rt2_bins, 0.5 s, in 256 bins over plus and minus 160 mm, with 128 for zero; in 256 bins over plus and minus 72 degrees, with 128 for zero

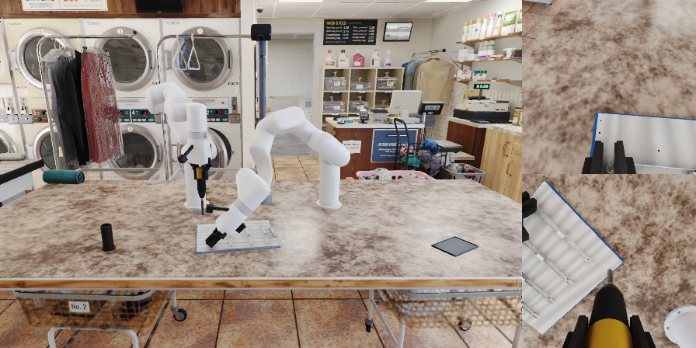R 323 -254 237, 1 2 -100, -57 -82 -2, 35. L 528 -185 44, 16 -69 -71, -97 -23 0, 9. Camera 1715 -6 627, -96 0 -27, 0 100 0

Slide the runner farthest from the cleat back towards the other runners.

0 106 110 135 128 128 128 255 126 128 128 128 128 156 228
